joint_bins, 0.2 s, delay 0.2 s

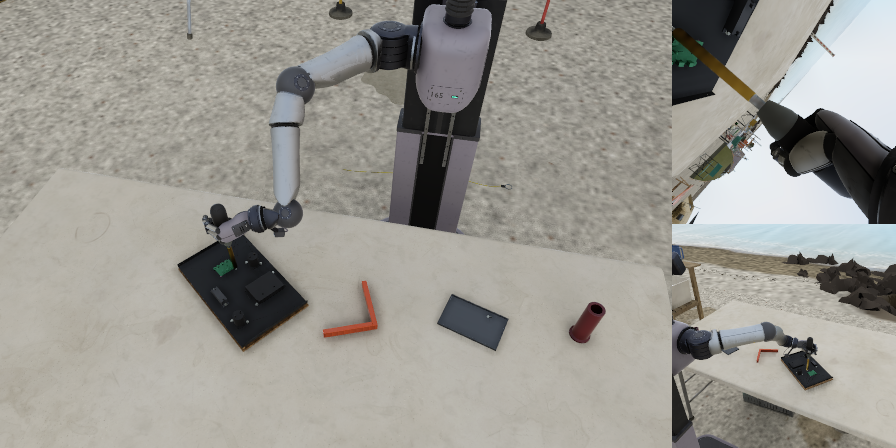R joints 95 45 39 70 30 81 -132, 535 -510 180, -35 -91 -21, 94 -35 -2, 0, tips 13 34 100, 17 39 104, 4 32 101, -10 38 102. Torso joints 814. Base. Camera 1268 -27 1125, -64 -15 -76, -21 98 -1

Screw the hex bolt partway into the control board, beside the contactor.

130 130 127 132 127 129 129 0 128 128 128 128 128 128 128 128 128 128 128 128 128 128 128 128
